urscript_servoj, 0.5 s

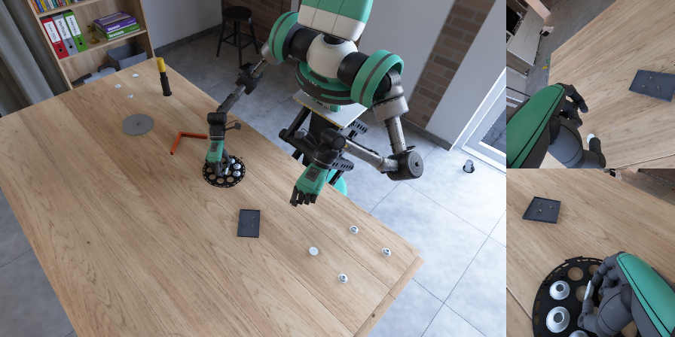R joints 24 31 -27 101 50 -60 12, 504 -93 765, -14 35 -93, 93 38 1, 11, tips 17 28 107, 18 65 108, 6 44 74, -10 41 66, -22 39 60. L joints 26 47 -10 127 33 -96 40, 481 273 933, 0 1 -100, -99 -17 0, 26, tips 16 -18 107, 16 -76 108, 6 -43 74, -10 -40 66, -21 -39 59. Torso joints 231. Base. Camera 1018 608 1774, -45 -48 -75, -73 68 1
servoj([0.4141, 0.5383, -0.4731, 1.7595, 0.8742, -1.0447, 0.2015]) # right
rq_move(225) # right
set_thumb([0.017, 0.028, 0.107]) # right
set_index([0.018, 0.065, 0.108]) # right
set_middle([0.006, 0.044, 0.074]) # right
set_ring([-0.010, 0.041, 0.066]) # right
set_little([-0.022, 0.039, 0.060]) # right
servoj([0.4456, 0.8164, -0.1717, 2.2242, 0.5828, -1.6681, 0.6912]) # left
rq_move(186) # left
set_thumb([0.016, -0.018, 0.107]) # left
set_index([0.016, -0.076, 0.108]) # left
set_middle([0.006, -0.043, 0.074]) # left
set_ring([-0.010, -0.040, 0.066]) # left
set_little([-0.021, -0.039, 0.059]) # left
set_torso([0.231])
set_base([0.000, 0.000, 0.0000])

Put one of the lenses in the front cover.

servoj([0.4160, 0.5327, -0.4781, 1.7678, 0.8629, -1.0504, 0.2146]) # right
rq_move(226) # right
set_middle([0.006, 0.044, 0.075]) # right
set_little([-0.021, 0.039, 0.059]) # right
rq_move(185) # left
set_middle([0.006, -0.043, 0.075]) # left
set_ring([-0.010, -0.040, 0.065]) # left
set_base([0.000, 0.000, 0.0001])
